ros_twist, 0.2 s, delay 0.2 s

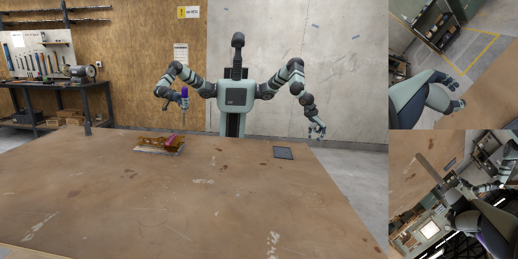R 584 -273 275, 93 34 -11, -35 93 -9, 0, tips 29 53 87, 17 30 59, 5 30 58, -7 27 53. L 533 393 113, 7 -20 -98, -10 -98 19, 28, tips 12 -19 104, 20 -60 106, 6 -60 105, -8 -34 55. Base. Camera 1624 -77 526, -93 -14 -34, -14 99 0

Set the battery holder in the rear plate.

right_twist: {linear: {x: 0.000, y: 0.000, z: 0.000}, angular: {x: 0.00, y: 0.00, z: 0.00}}
right_gripper: {position: 0.000}
right_thumb: {thumb_x: 0.000, thumb_y: 0.000, thumb_z: 0.000}
right_index: {index_x: 0.000, index_y: 0.000, index_z: 0.000}
right_middle: {middle_x: 0.000, middle_y: 0.000, middle_z: 0.000}
right_ring: {ring_x: 0.000, ring_y: 0.000, ring_z: 0.000}
left_twist: {linear: {x: 0.000, y: 0.000, z: 0.000}, angular: {x: 0.00, y: 0.00, z: 0.00}}
left_gripper: {position: 0.028}
left_thumb: {thumb_x: 0.000, thumb_y: 0.000, thumb_z: 0.000}
left_index: {index_x: 0.000, index_y: 0.000, index_z: 0.000}
left_middle: {middle_x: 0.000, middle_y: 0.000, middle_z: 0.000}
left_ring: {ring_x: 0.000, ring_y: 0.000, ring_z: 0.000}
cmd_vel: {linear: {x: 0.007, y: 0.133}, angular: {z: 0.00}}
